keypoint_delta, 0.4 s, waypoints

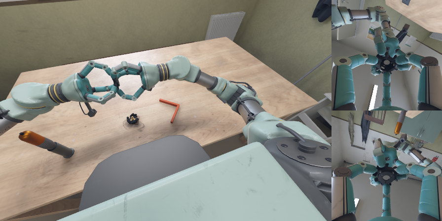R -169 262 298, -94 -2 -33, 32 -23 -92, 49, tips 0 -33 134, 28 16 133, -28 16 133. L -163 262 301, 95 -2 30, -15 82 54, 43, tips 0 30 132, 26 -15 132, -25 -14 132. Base. Camera 1343, 0 82 57, 100 0 0

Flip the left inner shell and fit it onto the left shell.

R509500503499502505502500496t500500501i500500500m499501500 L500500500502488492498512508t500496499i494503498m506504497 B500500500
